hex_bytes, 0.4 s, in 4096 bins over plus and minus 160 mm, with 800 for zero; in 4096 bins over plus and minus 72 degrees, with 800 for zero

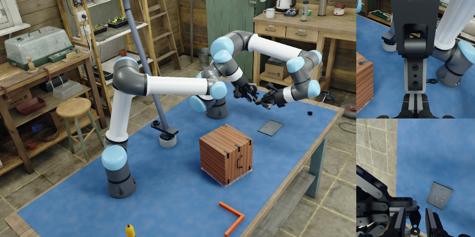R 291 853 1472, 52 85 3, -75 45 48, 25. L 331 878 1462, -75 45 48, 40 -27 88, 0. Camera 1183, -5 54 84, 100 10 0

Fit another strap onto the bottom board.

7F58057EF800800800E11800800800800800800FFF
